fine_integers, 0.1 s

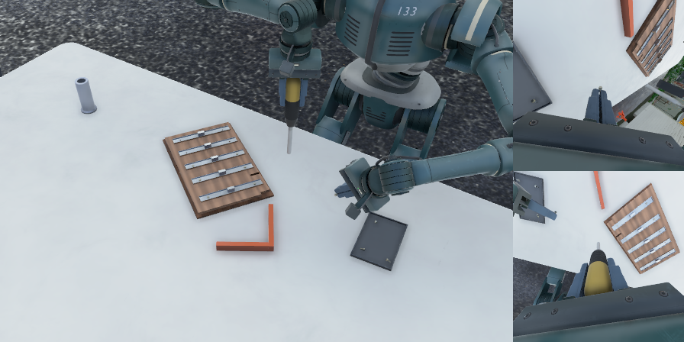R 413 -77 1019, 0 0 -100, 51 -86 0, 33. L 453 90 846, -27 -60 -75, -15 -75 65, 2. Base. Camera 1266 364 1692, -62 -39 -68, -54 84 1
41326,-7655,101850,-30280,-8286,66,3264,45278,9028,84559,24224,-3137,-2663,185,0,0,0

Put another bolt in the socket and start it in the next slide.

41460,-5436,102151,-30307,-8196,128,28,44839,6918,84544,22032,-6840,-1211,0,-2,-16,0
